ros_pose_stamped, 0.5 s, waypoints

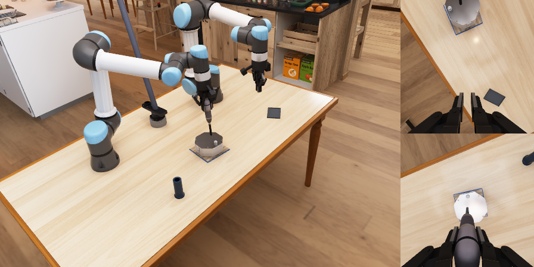R 419 6 270, 6 3 -100, -34 -94 -5, 31. L 540 262 301, 1 0 -100, -87 50 -1, 13. Camera 1403 -985 1093, -59 56 -58, 72 69 -8
right_pose: {position: {x: 0.4187, y: 0.0060, z: 0.2696}, orientation: {x: -0.984, y: 0.173, z: -0.026, w: 0.021}}
right_gripper: {position: 0.0311}
left_pose: {position: {x: 0.5401, y: 0.2617, z: 0.3008}, orientation: {x: -0.500, y: 0.866, z: -0.004, w: 0.002}}
left_gripper: {position: 0.0133}

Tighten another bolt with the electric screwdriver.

right_pose: {position: {x: 0.3432, y: -0.0480, z: 0.2573}, orientation: {x: -0.982, y: 0.172, z: -0.053, w: 0.047}}
right_gripper: {position: 0.0213}
left_pose: {position: {x: 0.5400, y: 0.2616, z: 0.3010}, orientation: {x: -0.500, y: 0.866, z: -0.004, w: 0.002}}
